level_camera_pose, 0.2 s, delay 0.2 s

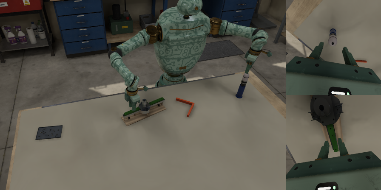R -65 1057 1073, -1 100 -1, 51 0 -86, 29. L 695 916 1288, 0 100 0, -57 0 -82, 62. Base. Camera 1159, 0 66 75, 100 0 0
R484764518499600499551500414029 L674729572500600500443500418062 B500500500

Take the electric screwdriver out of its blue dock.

R484760518498600499551500414029
